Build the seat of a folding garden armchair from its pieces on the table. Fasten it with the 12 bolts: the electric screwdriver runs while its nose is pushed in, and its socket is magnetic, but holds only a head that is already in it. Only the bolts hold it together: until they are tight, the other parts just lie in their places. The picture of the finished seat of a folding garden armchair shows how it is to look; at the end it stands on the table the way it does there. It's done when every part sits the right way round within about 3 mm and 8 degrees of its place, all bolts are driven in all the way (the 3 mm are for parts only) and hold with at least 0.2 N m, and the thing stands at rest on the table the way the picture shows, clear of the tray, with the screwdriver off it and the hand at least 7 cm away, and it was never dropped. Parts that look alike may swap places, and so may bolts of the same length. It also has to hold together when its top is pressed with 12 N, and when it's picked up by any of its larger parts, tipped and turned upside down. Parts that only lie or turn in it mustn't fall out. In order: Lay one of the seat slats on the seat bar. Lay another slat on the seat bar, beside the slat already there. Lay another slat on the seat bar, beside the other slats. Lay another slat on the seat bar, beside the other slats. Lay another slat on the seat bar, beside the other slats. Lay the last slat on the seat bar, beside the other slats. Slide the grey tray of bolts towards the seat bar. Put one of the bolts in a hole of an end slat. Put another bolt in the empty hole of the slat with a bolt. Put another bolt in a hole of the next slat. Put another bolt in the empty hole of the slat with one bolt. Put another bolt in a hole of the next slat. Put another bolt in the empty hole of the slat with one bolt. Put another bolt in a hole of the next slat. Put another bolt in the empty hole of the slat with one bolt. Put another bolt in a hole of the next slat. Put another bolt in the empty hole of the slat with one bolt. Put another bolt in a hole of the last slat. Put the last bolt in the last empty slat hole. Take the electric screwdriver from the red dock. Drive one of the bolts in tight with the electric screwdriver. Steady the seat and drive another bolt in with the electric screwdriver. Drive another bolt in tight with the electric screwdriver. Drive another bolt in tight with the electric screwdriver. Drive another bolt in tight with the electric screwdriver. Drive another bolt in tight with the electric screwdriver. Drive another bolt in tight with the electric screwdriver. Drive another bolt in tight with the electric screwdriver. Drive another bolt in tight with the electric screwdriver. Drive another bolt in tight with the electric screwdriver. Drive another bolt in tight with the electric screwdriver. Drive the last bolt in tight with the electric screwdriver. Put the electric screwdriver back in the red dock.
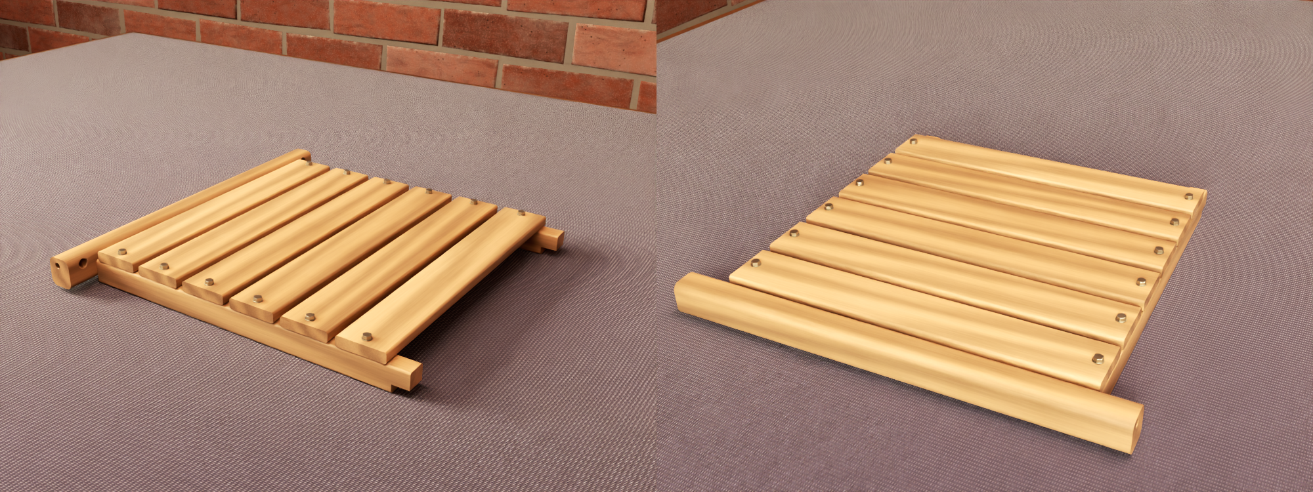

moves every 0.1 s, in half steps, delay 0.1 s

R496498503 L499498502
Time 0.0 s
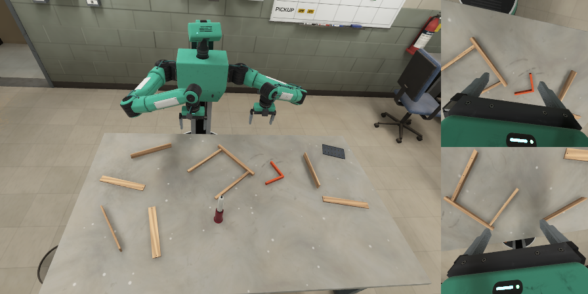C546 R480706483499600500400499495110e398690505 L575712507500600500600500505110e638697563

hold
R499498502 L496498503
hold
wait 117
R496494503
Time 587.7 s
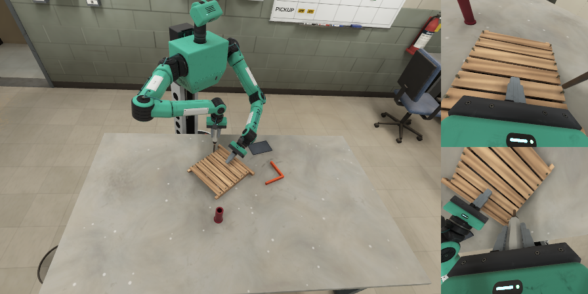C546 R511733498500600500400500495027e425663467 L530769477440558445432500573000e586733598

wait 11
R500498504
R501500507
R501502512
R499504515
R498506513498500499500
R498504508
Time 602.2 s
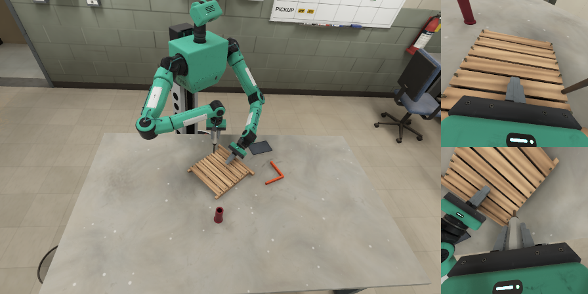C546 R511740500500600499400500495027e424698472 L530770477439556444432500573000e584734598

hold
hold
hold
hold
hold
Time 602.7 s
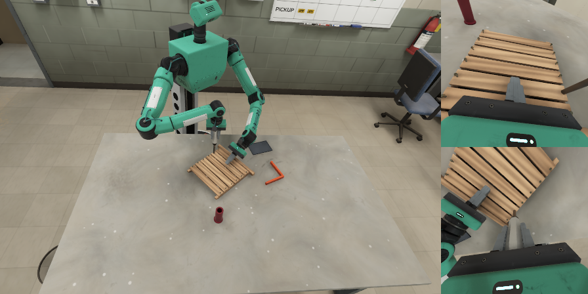C546 R511740500500600499400500495027e424698472 L530770477439556444432500573000e584734598

hold
L500516504
hold
hold
hold
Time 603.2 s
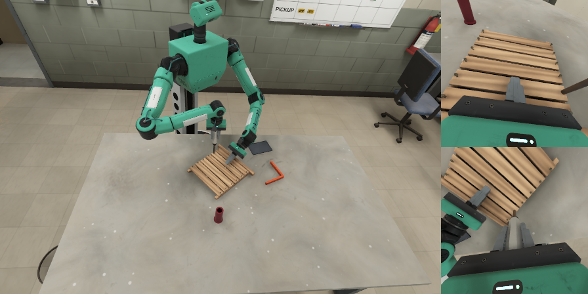C546 R511740500500600499400500495027e424698472 L530770477439556444432500573000e584734598

hold
hold
hold
hold
hold
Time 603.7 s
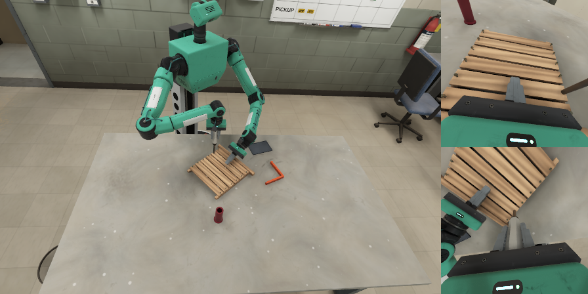C546 R511740500500600499400500495027e424698472 L530770477439556444432500573000e584734598

hold
hold
hold
hold
hold
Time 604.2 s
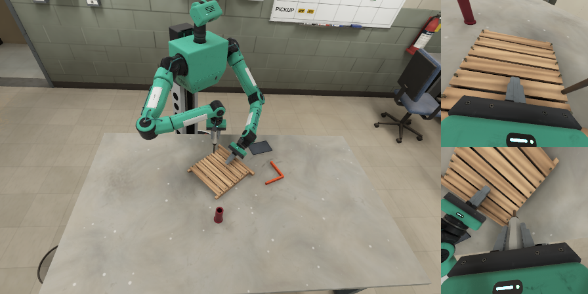C546 R511740500500600499400500495027e424698472 L530770477439556444432500573000e584734598

hold
hold
hold
hold
hold
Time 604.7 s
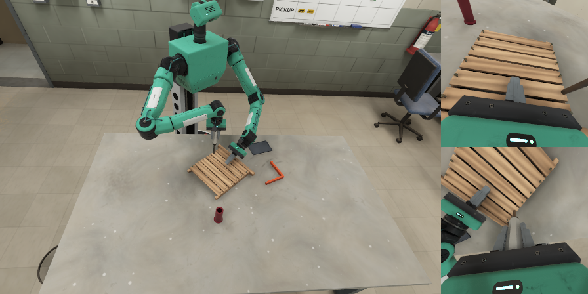C546 R511740500500600499400500495027e424698472 L530770477439556444432500573000e584734598

hold
hold
hold
hold
hold
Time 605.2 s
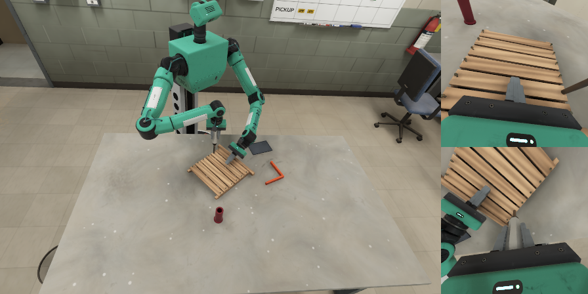C546 R511740500500600499400500495027e424698472 L530770477439556444432500573000e584734598

hold
hold
hold
hold
hold
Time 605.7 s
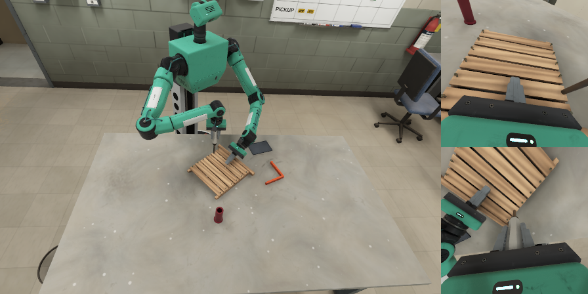C546 R511740500500600499400500495027e424698472 L530770477439556444432500573000e584734598

hold
hold
hold
hold
hold
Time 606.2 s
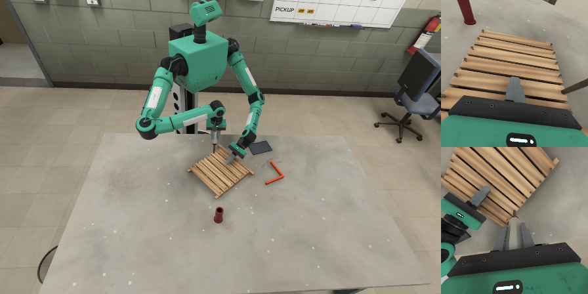C546 R511740500500600499400500495027e424698472 L530770477439556444432500573000e584734598

hold
hold
hold
hold
hold
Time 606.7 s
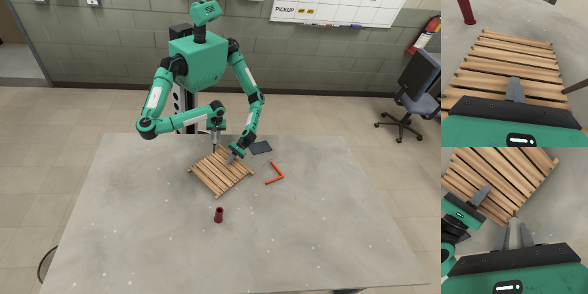C546 R511740500500600499400500495027e424698472 L530770477439556444432500573000e584734598

R499504502
R499500502
R499492502
R499484502
R500476504
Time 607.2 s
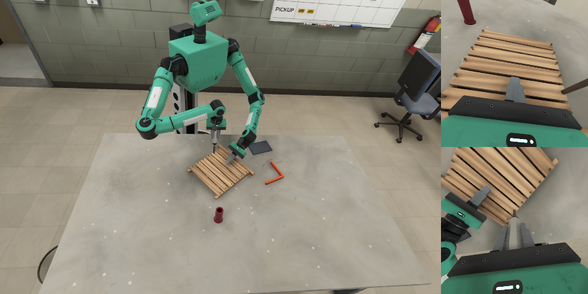C546 R511738500500600499400500495027e424698472 L530770477439556444432500573000e584734598

R505470507 L502516505
R519474516 L502514505
R528482525502500501500
R528490525e540498496 L502516505
R520496519
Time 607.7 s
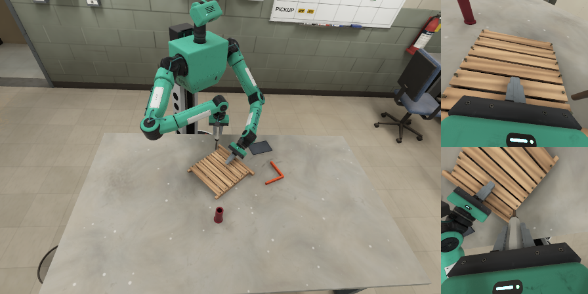C546 R515733504499600500400499495027e431697470 L530770477439556444432500573000e584734598

R510498512
Re508494497
hold
hold
hold
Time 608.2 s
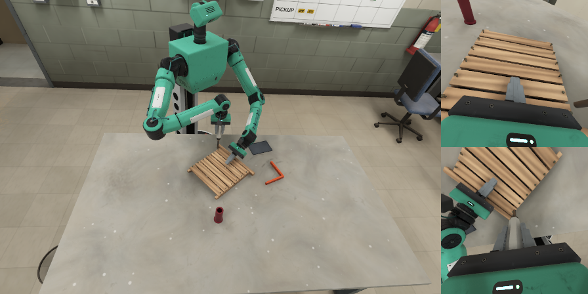C546 R517733506500600500400500495027e433696470 L530770477439556444432500573000e585735599

hold
hold
hold
hold
hold
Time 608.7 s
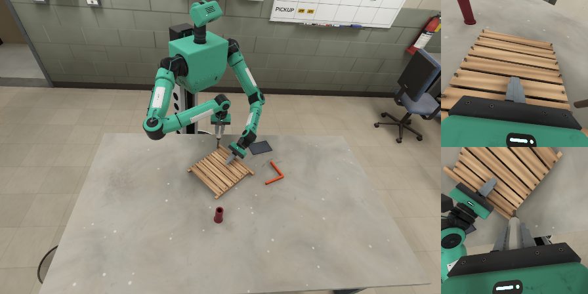C546 R517733506500600500400500495027e433696470 L530770477439556444432500573000e585735599

hold
hold
hold
hold
R501496503
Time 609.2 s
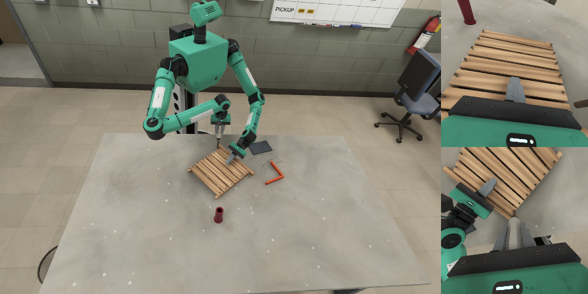C546 R517733506500600500400500495027e433696470 L530770477439556444432500573000e585735599

hold
R503498504
R506502505
R510506507
R511508510
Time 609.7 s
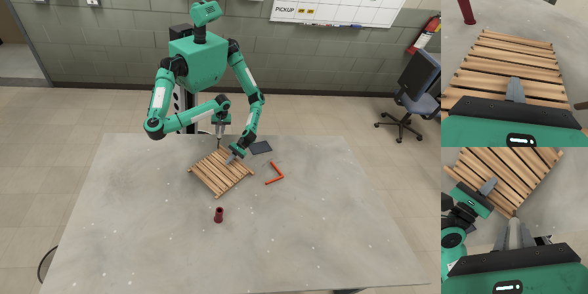C546 R518734506500600500400500495027e435696470 L530770477439556444432500573000e585735599

R509506509
R506504505
R503502504
hold
R499498502
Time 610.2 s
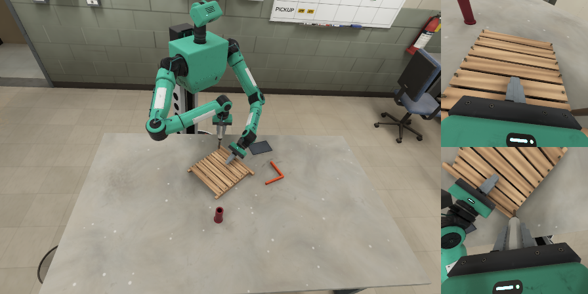C546 R519736508500600500400500495027e436698470 L530770477439556444432500573000e585735599

hold
hold
hold
R500500500
R501502498
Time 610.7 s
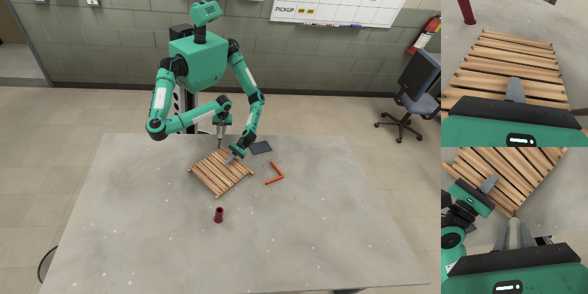C546 R519736507500600500400500495027e436698470 L530770477439556444432500573000e585735599

R501504498
R502504501
R501504503
R499504502
hold
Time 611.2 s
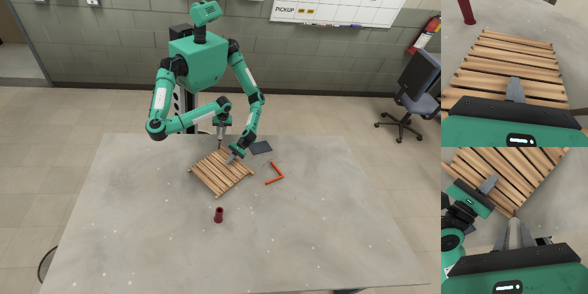C546 R519737507500600500400500495027e436698471 L530770477439556444432500573000e585735599

R500504500
R501504503
R501504503499502502500
hold
R499504502
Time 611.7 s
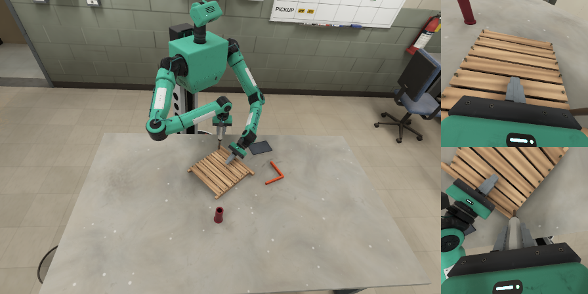C546 R519737507499600499400499496027e436698471 L530770477439556444432500573000e584735598

R499506502
hold
hold
hold
hold
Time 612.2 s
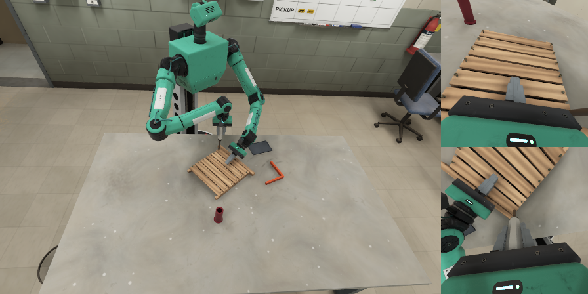C546 R519738508499600500400499496027e436698471 L530770477439556444432500573000e584735599

hold
R500506500
hold
hold
R499504502
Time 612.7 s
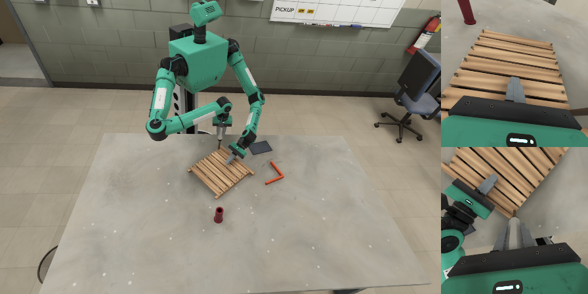C546 R519738507499600500400499496027e436699471 L530770477439556444432500573000e584735598

hold
hold
R500506500
hold
hold
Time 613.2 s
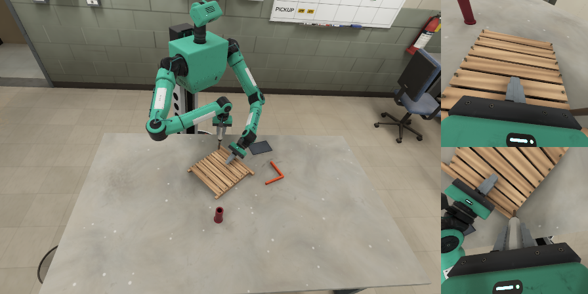C546 R519738507499600500400499496027e436699471 L530770477439556444432500573000e584735598

hold
hold
hold
R499506502
hold
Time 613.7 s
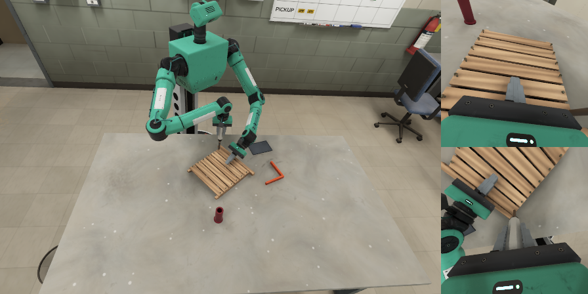C546 R519738507499600500400499496027e436699471 L530770477439556444432500573000e584735598

hold
hold
hold
hold
hold
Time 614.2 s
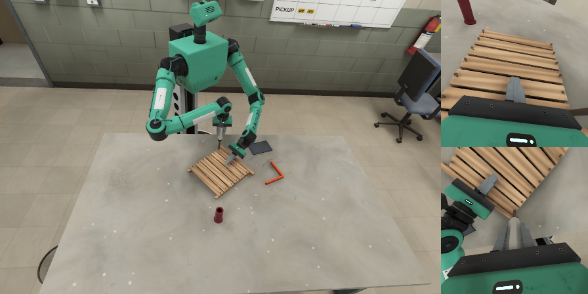C546 R519738507499600500400499496027e436699471 L530770477439556444432500573000e584735598

R499506502
hold
hold
hold
hold
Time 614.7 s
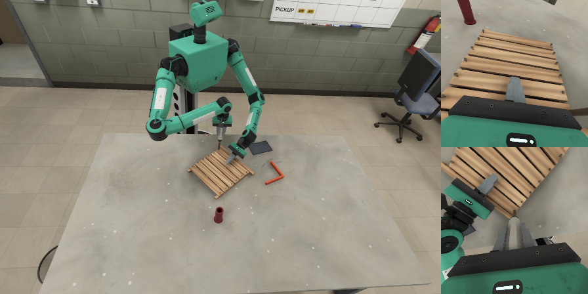C546 R519738508499600500400499496027e436699471 L530770477439556444432500573000e584735598

Re497512505
hold
R500506500
hold
hold
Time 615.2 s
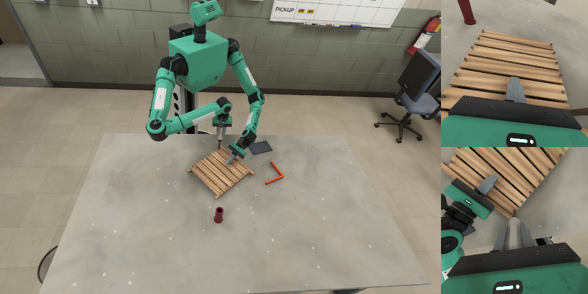C546 R519739507499600500400499496027e436700471 L530770477439556444432500573000e584734599

hold
hold
hold
R499506502
hold
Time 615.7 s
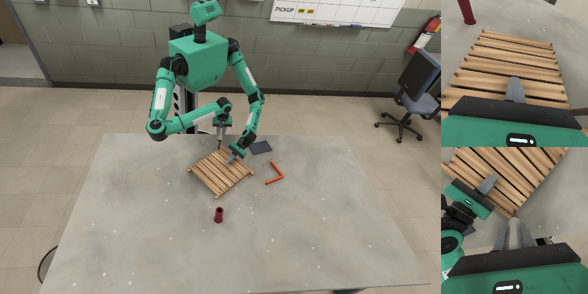C546 R519739507499600500400499496027e436700471 L530770477439556444432500573000e584734599

hold
hold
hold
hold
hold
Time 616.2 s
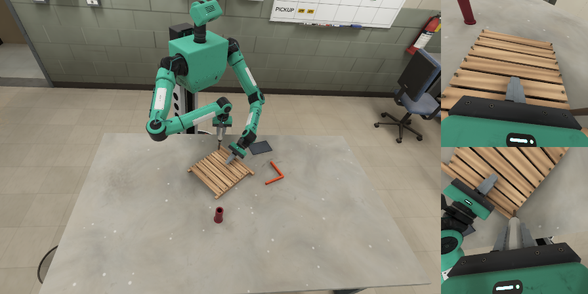C546 R519739507499600500400499496027e436700471 L530770477439556444432500573000e584734599

hold
hold
R499506502
hold
R500508500
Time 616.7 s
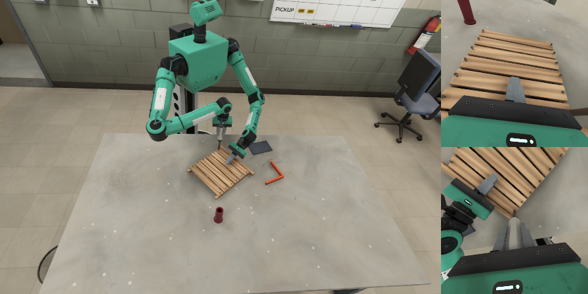C546 R519739508499600500400499496027e436700471 L530770477439556444432500573000e584734599

hold
hold
R499508502
hold
hold
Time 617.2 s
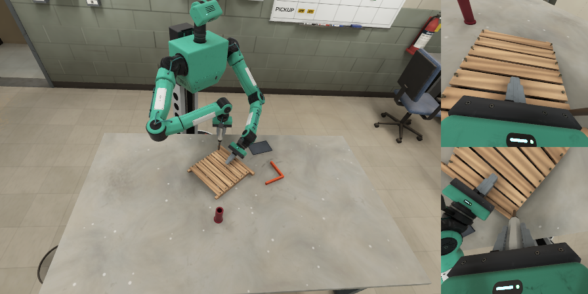C546 R519739507499600500400499496027e436700472 L530770477439556444432500573000e584734599

R499508502
hold
hold
R500508500
hold
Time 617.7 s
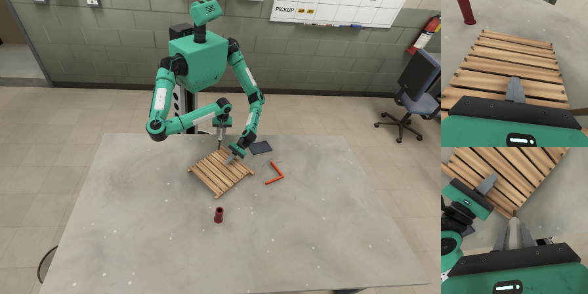C546 R519740507499600500400499496027e436700472 L530770477439556444432500573000e584734599

hold
R499508502
hold
hold
hold
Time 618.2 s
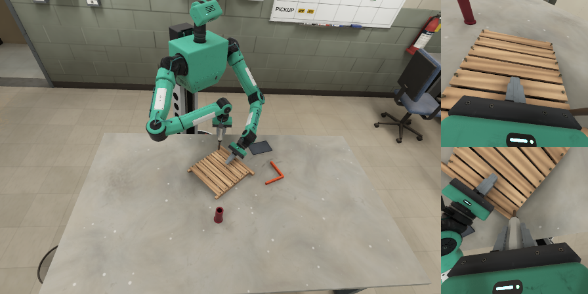C546 R519740507499600500400499496027e436700472 L530770477439556444432500573000e584734599

R499510502
hold
hold
R500508500 L501516503
hold
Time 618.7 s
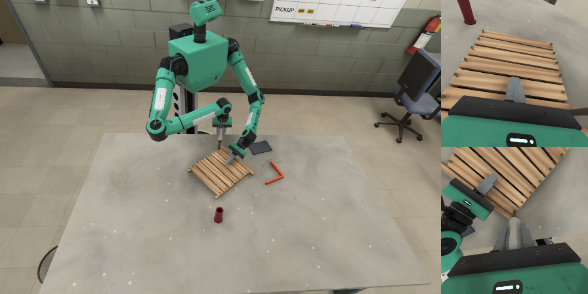C546 R519740507499600500400499496027e436700472 L530770477439556444432500573000e584734598

hold
hold
hold
R499510502
hold
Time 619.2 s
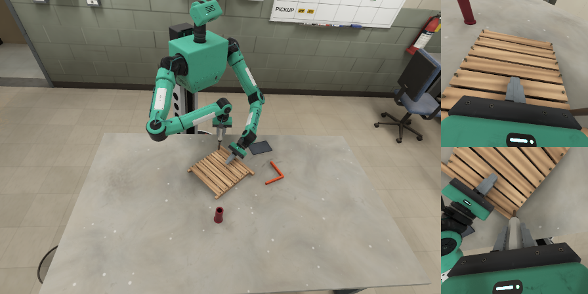C546 R519740507499600500400499496027e436700472 L530770477439556444432500573000e584734598

R499508502
hold
hold
hold
hold
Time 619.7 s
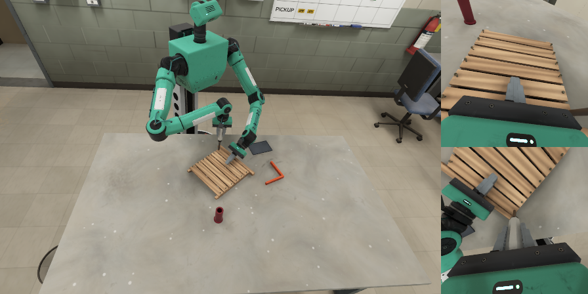C546 R519740507499600500400499496027e436700472 L530770477439556444432500573000e584734598

hold
hold
hold
R499506502
R499500502
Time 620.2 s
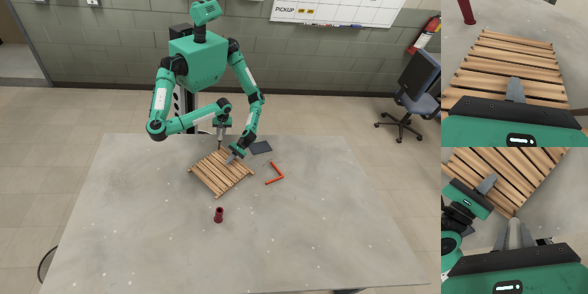C546 R519740507499600500400499496027e436700472 L530770477439556444432500573000e584734598

R500492500
R498486499
R496478498
R492468494e494472490
R479472480e472458488
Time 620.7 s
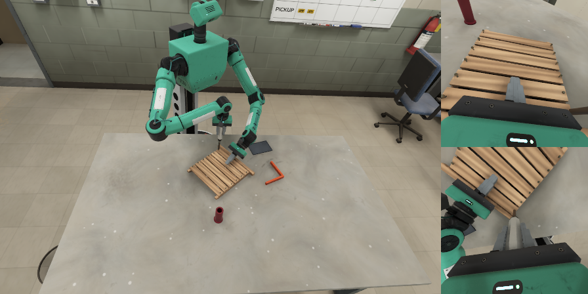C546 R518735506499600500400499496027e435697471 L530770477439556444432500573000e584734598

R464480464500498500500
R456490451
R452496449
R461498458
R473500473498500499500
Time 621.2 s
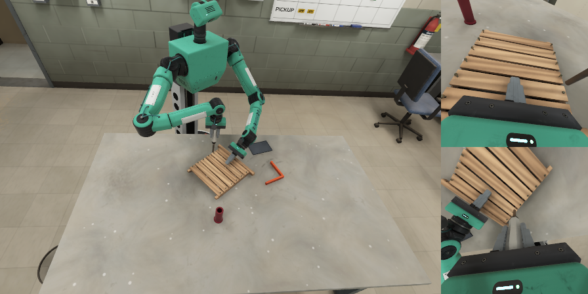C546 R507733495500600500400500495027e419691471 L530770477439556444432500573000e584734598

R487500486
hold
hold
hold
hold
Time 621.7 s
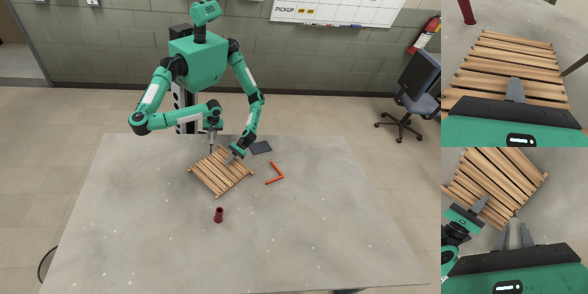C546 R506733493500600499400500495027e417690471 L530770477439556444432500573000e584734598

hold
hold
hold
hold
hold
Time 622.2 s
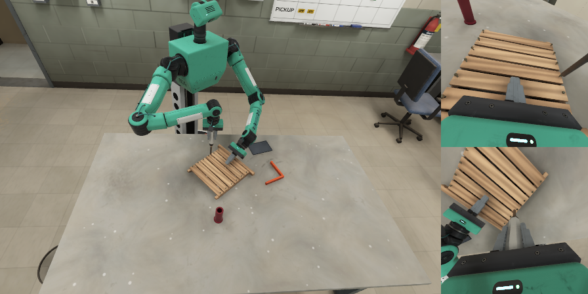C546 R506733493500600499400500495027e417690471 L530770477439556444432500573000e584734598

hold
hold
hold
hold
hold
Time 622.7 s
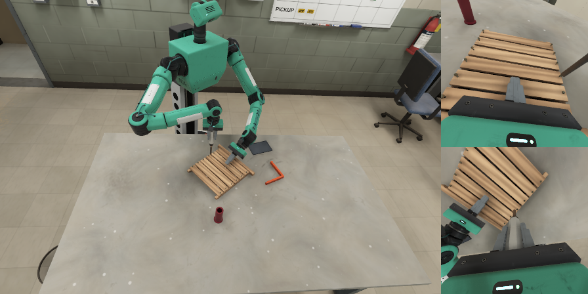C546 R506733493500600499400500495027e417690471 L530770477439556444432500573000e584734598

hold
R499498502
R496500500
R491504500
R488506501
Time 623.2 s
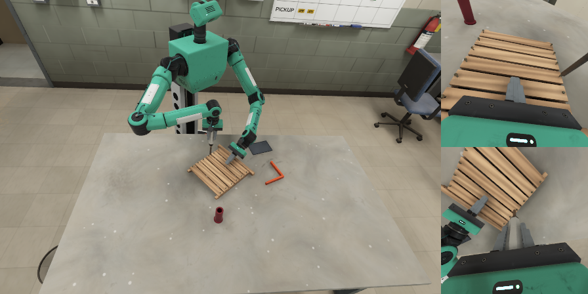C546 R504734493500600499400500495027e415690471 L530770477439556444432500573000e584734598

R490506502502500501500
R493504501
hold
hold
hold
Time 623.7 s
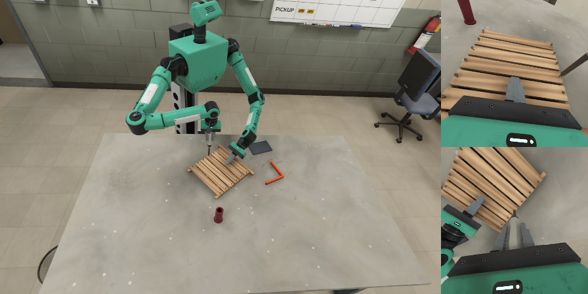C546 R503736492499600500400499495027e413690472 L530770477439556444432500573000e584734598

hold
hold
hold
R502500501
R502504501
